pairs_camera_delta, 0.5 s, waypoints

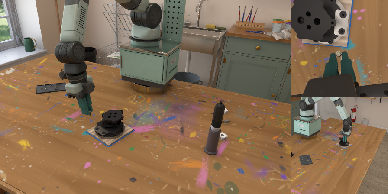R -220 49 859, 13 88 46, -43 47 -77, 11. Camera 545, 3 -88 -47

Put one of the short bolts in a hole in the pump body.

position x=+28 y=+41 z=-5 rotation rx=-3.5 ry=-4.7 rz=-2.6 grip=-11
